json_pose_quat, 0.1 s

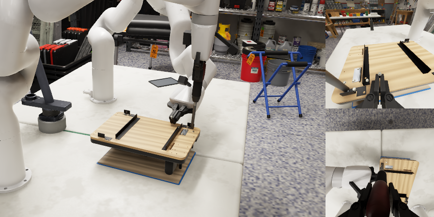R 535 -6 298, -1 6 -100, -1 -100 -6, 36. L 467 14 123, -24 -88 -41, -96 27 0, 2. Camera 670 -1010 610, -22 89 -40, 96 26 5
{"right": {"position": [0.535, -0.006, 0.298], "rotation": [0.032, -0.999, 0.006, 0.006], "gripper": 0.036}, "left": {"position": [0.467, 0.014, 0.123], "rotation": [0.431, 0.507, -0.669, 0.330], "gripper": 0.002}}

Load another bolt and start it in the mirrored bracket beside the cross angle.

{"right": {"position": [0.536, -0.006, 0.297], "rotation": [0.023, -0.999, 0.024, 0.008], "gripper": 0.000}, "left": {"position": [0.467, 0.014, 0.118], "gripper": 0.000}}
